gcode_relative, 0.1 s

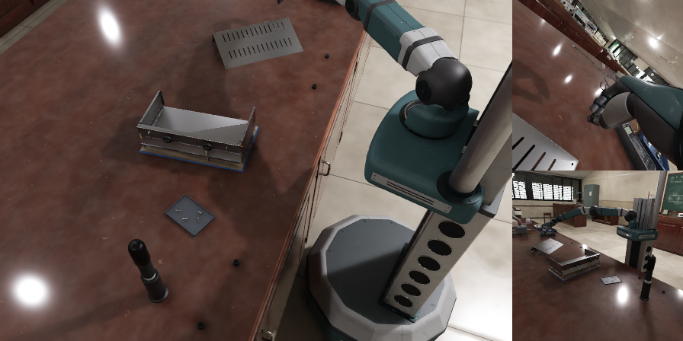R 768 -489 109, 26 -19 -95, 77 -55 32, 5, tips 15 37 125, 21 57 125, 4 57 126. Base. Camera 13 847 944, 34 -53 -78, -84 -53 -1

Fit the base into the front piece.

G91 G1 X0.1 Y-0.1 Z-5.1 A0.0 B0.0 C0.0 S5.1
